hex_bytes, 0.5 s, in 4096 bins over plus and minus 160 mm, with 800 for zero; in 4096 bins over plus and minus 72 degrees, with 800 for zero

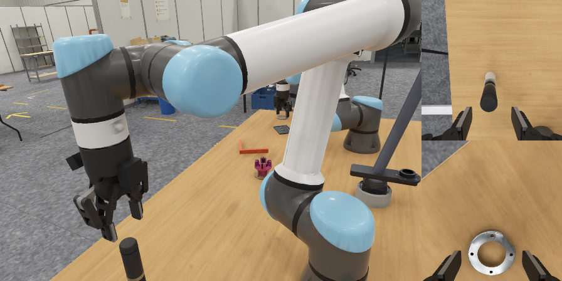R 392 560 1681, 0 100 0, 43 0 -90, 81. L -176 303 408, -1 100 1, 49 0 87, 56. Camera 586, -3 38 92, 100 8 0

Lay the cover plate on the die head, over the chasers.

7F48048528008008003C080080080080080080058C
